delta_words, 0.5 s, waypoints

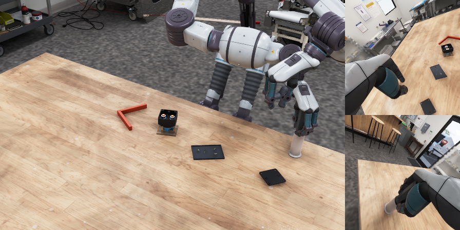R 478 816 1149, -1 100 -4, 23 -4 -97, 26, tips 21 33 153, 34 80 155, 9 78 154. L 329 625 1004, 0 100 0, 95 0 32, 4, tips 22 -41 154, 24 -76 155, 9 -54 93. Base. Camera 1699, 1 56 83, 100 -3 0

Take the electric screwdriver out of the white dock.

R right 0 close 16t504533489i498483495m499483493 L right 0 open 7t500507501i499491502m500500500 B500500500
